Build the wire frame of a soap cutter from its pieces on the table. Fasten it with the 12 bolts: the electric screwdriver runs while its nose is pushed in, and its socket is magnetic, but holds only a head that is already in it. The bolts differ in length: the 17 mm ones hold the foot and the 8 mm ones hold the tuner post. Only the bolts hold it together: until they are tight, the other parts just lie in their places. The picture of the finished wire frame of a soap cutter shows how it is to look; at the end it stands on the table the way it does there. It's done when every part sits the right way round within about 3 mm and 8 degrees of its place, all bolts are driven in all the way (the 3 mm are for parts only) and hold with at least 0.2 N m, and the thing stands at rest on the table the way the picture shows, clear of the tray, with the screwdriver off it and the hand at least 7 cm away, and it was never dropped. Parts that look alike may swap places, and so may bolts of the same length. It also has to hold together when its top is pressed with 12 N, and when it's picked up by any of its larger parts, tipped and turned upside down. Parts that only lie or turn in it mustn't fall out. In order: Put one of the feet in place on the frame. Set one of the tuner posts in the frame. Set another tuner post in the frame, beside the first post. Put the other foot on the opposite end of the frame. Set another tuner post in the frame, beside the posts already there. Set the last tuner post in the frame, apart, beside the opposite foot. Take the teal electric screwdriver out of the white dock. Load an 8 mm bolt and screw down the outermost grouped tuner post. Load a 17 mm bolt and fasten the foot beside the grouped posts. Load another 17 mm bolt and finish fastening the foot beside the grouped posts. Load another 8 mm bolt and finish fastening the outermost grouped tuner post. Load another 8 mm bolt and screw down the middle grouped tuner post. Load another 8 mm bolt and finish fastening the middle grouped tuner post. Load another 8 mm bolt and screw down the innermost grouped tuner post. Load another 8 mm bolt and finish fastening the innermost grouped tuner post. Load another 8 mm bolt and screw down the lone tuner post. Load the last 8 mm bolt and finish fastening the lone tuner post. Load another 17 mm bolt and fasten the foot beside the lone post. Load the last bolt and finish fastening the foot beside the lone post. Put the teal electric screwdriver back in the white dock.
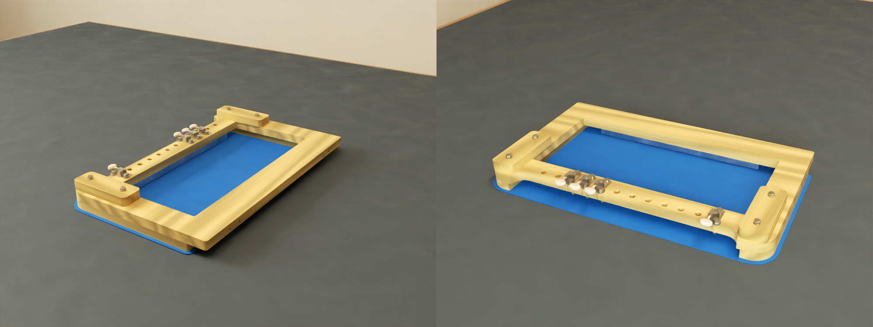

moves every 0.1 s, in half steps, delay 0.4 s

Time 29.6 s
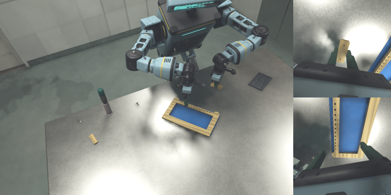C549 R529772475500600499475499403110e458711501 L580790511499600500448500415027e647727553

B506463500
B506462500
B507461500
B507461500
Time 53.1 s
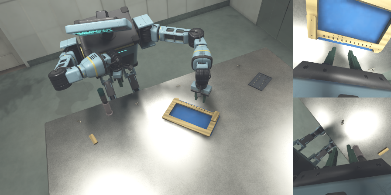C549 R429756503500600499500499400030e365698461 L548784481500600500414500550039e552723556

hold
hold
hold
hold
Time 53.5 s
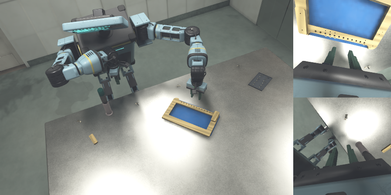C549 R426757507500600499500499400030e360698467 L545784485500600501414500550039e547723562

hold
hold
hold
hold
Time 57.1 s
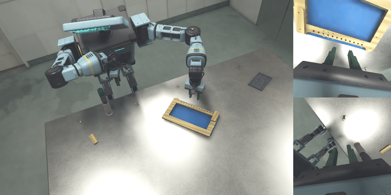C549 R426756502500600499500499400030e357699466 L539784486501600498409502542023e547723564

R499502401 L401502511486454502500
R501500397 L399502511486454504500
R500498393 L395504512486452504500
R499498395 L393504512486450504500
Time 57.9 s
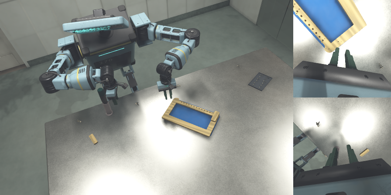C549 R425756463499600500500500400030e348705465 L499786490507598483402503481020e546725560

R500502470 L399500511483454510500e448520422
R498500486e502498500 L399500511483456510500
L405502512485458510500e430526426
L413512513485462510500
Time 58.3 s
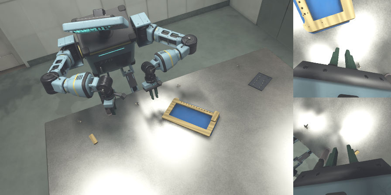C549 R425756447499600500500500400030e350706464 L478786493510596474414495449020e540728548

L429528515489468509500
L452526506491478507500
L474532503494488503500
L490528501
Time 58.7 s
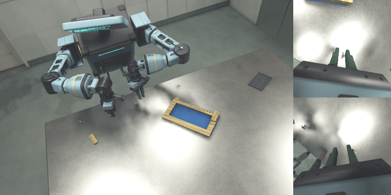C549 R424757444499600499500499400030e350707464 L454787496513593466438481424020e523735528

L498520500
L502510500
hold
hold
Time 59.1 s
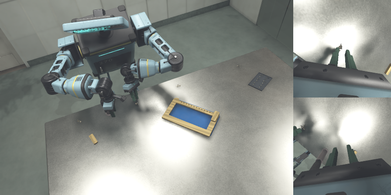C549 R424756444499600499500499400030e350707464 L447793497514592463447475419020e517741524

hold
hold
hold
hold
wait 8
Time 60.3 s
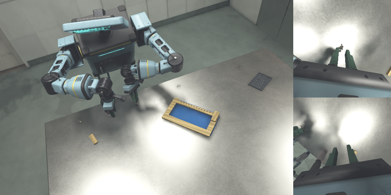C549 R424756444499600499500499400030e350707464 L448794497514592463447475419020e517742525

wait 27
L500504498
L500506498
L500512498e500500500
L502516500
L502518500
L500518500
L500512500
hold
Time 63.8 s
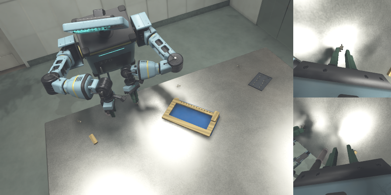C549 R424756444499600499500499400030e350707464 L448796497514592463447475419020e517743525

hold
L500500500
hold
hold
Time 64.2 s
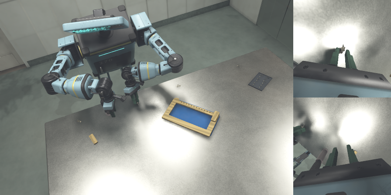C549 R424756444499600499500499400030e350707464 L448799497514592463447475419020e517744525

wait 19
L500500500500500500480
hold
hold
hold
hold
hold
hold
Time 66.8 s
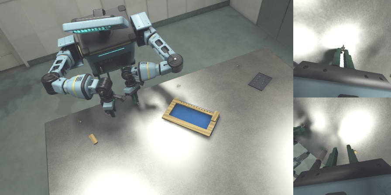C549 R424756444499600499500499400030e350707464 L448799497514592463447475419011e517744525

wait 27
R494504497500496500500 L500496500
R483510494500492500500 L500492498
R464518488500484500500e468506500 L500478498
R447526483500476500500 L502462500e505476495
R427534481500468500500 L514454498504504498500
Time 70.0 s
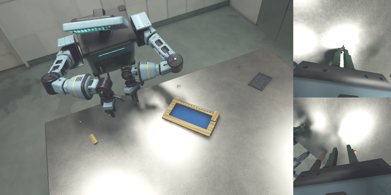C549 R424756444499600499500499400030e350707464 L448799497514592463447475419011e517744525

R413540485500460500500 L527454492509510495500
R409546496500458500500 L549468490517520492500
R414544507500460500500 L569476485523528491500
R419546516500460500500 L587488483527534490500
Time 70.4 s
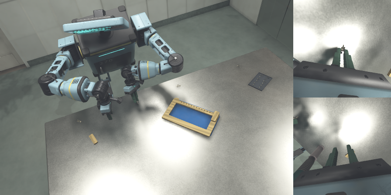C549 R417760442499600499511499401030e344708464 L448795497514592463447475419011e517742525

R420548522500460502500e423520526 L596494482531540488500e551462548
R420548524500462502500 L602498479533544488500
R421548526502462500500 L602498479535546491500
R424548538502460500500 L602498481535546493500
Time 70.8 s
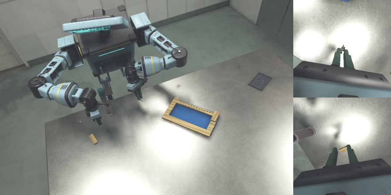C549 R396770441500600499544499410030e322716468 L460787494514595474433490427011e528732532

R429544547500458500500 L604496479534546496500
R446536553500462500500 L606496478532544498500
R464528553500470500500 L606496480534544502500e507484507
R479518541500480500500e476500519 L606494478535546504500
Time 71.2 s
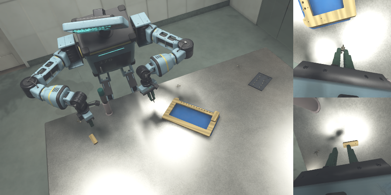C549 R381779446500600499565500424030e310719473 L479786490515598490415508448011e534727539

R487512528502486502500 L606492474533546506500
R496502513 L606492474533546508500
L606494476534546510500
L600492477532542510500
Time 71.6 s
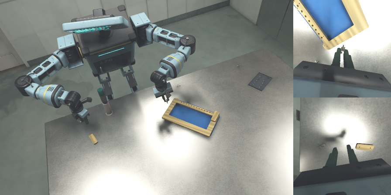C549 R369788458500600499584500446030e296723482 L505785485516598513402517487011e537724543

L592492478530538510500
L580498480526534511500
L566502483522528511500
L559506486519524510500
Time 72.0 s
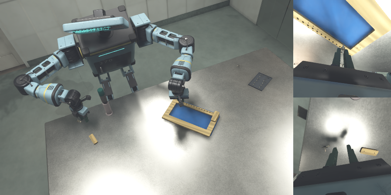C549 R368789460499600500587500450030e295722483 L525784481515594529402510519011e535723539

L545514490515520506500
L531522494510514503500
L516524496506508501500
L506520497502504500500
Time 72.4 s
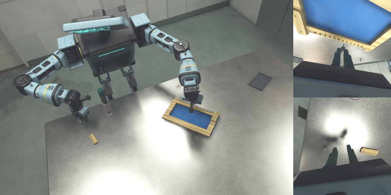C549 R368789460499600500587501450030e296722483 L544783476515588544410493544011e522725526

L500512500
hold
hold
hold
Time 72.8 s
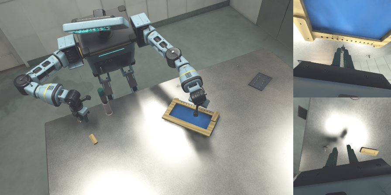C549 R368789460499600500587501450030e296722483 L549786475516586549414487550011e514729520

hold
hold
hold
hold
hold
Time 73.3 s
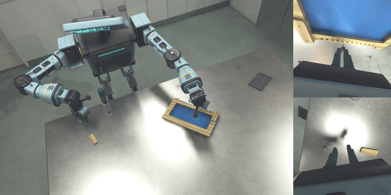C549 R368789460499600500587501450030e296722483 L549788475516586549415487551011e514730520

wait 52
R492500503500502498500 L500502500
R483500506502504498500 L500506500498500500500
R465500511504508498500 L500510500496500499500
R444500517505514495500 L500514502496498499500
R434504521507518495500 L500514502496498499500
R438512520507516495500 L498512502
R454522516505512495500 L500510500
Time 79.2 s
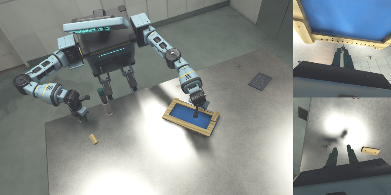C549 R365789461500600501586500448030e292723486 L549789475516586548415488551011e516730521

R471532510504508498500 L500510500
R487532506 L500510500
R494526503 L500514498
R500516500 L500516500
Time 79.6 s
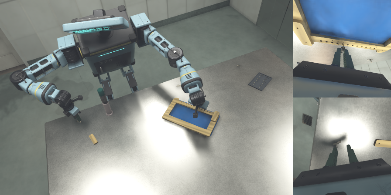C549 R354790464504600505580500440030e283723496 L549791476517587546414490550011e518731523

hold
hold
L501516504
hold
